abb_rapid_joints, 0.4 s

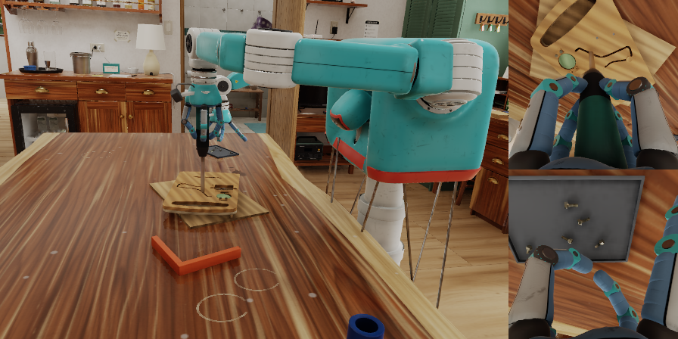R joints 39 85 -53 86 -91 72 -68, 414 -569 795, -1 -3 -100, -21 -98 3, 7, tips 0 -10 111, 93 0 111, 0 10 111, -96 0 109. L joints 94 20 -70 74 -88 90 74, 480 -19 943, 0 -5 -100, 100 4 0, 20, tips 0 17 122, 17 0 122, 0 -16 122, -18 0 122. Torso joints 393. Base. Camera 477 953 1166, -12 -95 -30, -99 12 5
T_ROB_R: MoveAbsJ [38.8,85.4,-52.9,85.6,-90.7,72.1,-68.2], vmax, fine, tool0;
T_ROB_R: g_MoveTo 7.2;
T_ROB_R: Set_thumb [0.0,-10.4,111.0];
T_ROB_R: Set_index [92.9,0.0,111.5];
T_ROB_R: Set_middle [0.0,10.2,110.6];
T_ROB_R: Set_ring [-96.2,0.0,108.6];
T_ROB_L: MoveAbsJ [93.7,20.2,-70.3,74.1,-88.3,90.3,74.4], vmax, fine, tool0;
T_ROB_L: g_MoveTo 20.5;
T_ROB_L: Set_thumb [0.0,17.4,122.3];
T_ROB_L: Set_index [17.0,0.0,122.2];
T_ROB_L: Set_middle [0.0,-16.5,122.2];
T_ROB_L: Set_ring [-17.6,0.0,122.3];
Set_torso [393.1];
Set_base [0.0,0.0,0.0];

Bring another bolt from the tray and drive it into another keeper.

T_ROB_R: MoveAbsJ [38.9,85.3,-52.9,85.6,-90.8,72.2,-68.2], vmax, fine, tool0;
T_ROB_R: Set_thumb [0.0,-10.4,110.9];
T_ROB_R: Set_index [96.3,0.0,108.2];
T_ROB_R: Set_middle [0.0,10.3,110.6];
T_ROB_R: Set_ring [-96.2,0.0,108.7];
T_ROB_L: MoveAbsJ [93.2,20.1,-70.7,74.2,-88.6,89.9,74.4], vmax, fine, tool0;
T_ROB_L: g_MoveTo 5.5;
T_ROB_L: Set_thumb [2.0,-6.6,107.3];
T_ROB_L: Set_index [-18.0,-6.0,97.2];
T_ROB_L: Set_middle [8.0,20.5,93.3];
T_ROB_L: Set_ring [17.4,-2.0,91.2];
Set_base [0.2,0.0,0.0];
